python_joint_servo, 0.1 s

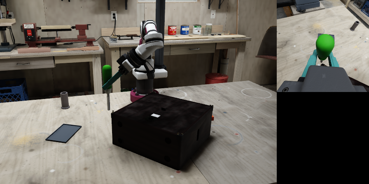R joints 13 55 44 -84 118 68, 443 -274 258, -36 -62 -70, -87 49 1, 29. Camera 1333 -389 553, -91 24 -34, 26 97 0
arm.servo_j([0.228, 0.952, 0.767, -1.459, 2.062, 1.184])
arm.gripper.move(0.029)

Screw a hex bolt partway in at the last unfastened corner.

arm.servo_j([0.227, 0.952, 0.766, -1.461, 2.064, 1.183])
arm.gripper.move(0.000)
